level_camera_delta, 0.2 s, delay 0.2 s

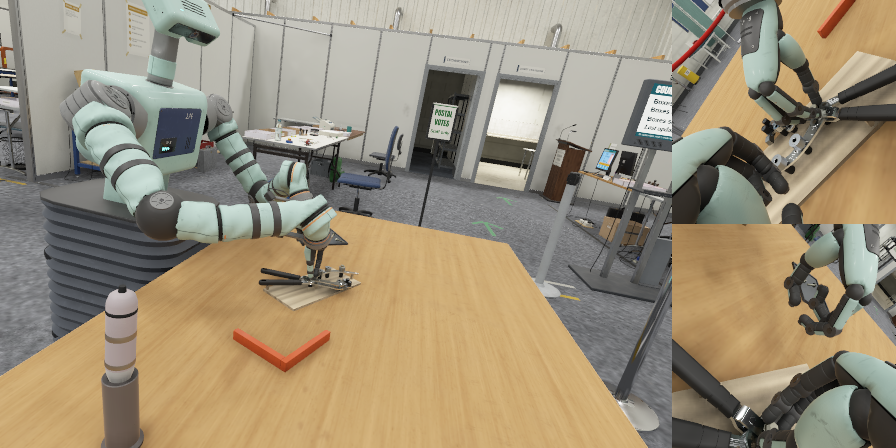R -4 406 857, -1 100 -1, 23 1 97, 4, tips 12 31 104, 20 48 105, 5 48 105. L -27 384 967, 0 100 1, -74 -1 67, 4, tips 14 -27 90, 15 -52 92, 5 -36 62. Base. Camera 449, 4 30 95, 99 -14 0

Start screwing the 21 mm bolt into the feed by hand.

R499501500501589499496t500503499i500498499m500499500 L500500500500500500499t500500500i500500500m500500500 B500500500
